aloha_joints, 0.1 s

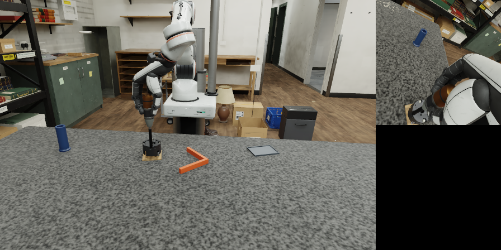R joints -6 33 75 -68 117 89, 633 -60 213, -1 1 -100, -50 -87 -1, 28, tips 23 44 175, 33 94 178, 9 94 177, -14 61 79, -31 59 72. Torso joints 457. Base. Camera 1462 178 487, -93 -10 -36, -11 99 1
[-0.099, 0.569, 1.312, -1.190, 2.050, 1.551, 0.21, 0.023, 0.044, 0.175, 0.033, 0.094, 0.178, 0.009, 0.094, 0.177, -0.014, 0.061, 0.079, -0.031, 0.059, 0.072, 0.457, 0.000, 0.000, 0.000]

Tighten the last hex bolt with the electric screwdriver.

[-0.098, 0.571, 1.309, -1.192, 2.056, 1.545, 0.10, 0.025, 0.067, 0.168, 0.031, 0.083, 0.175, 0.009, 0.081, 0.172, -0.014, 0.061, 0.079, -0.030, 0.059, 0.072, 0.456, 0.000, 0.000, 0.000]
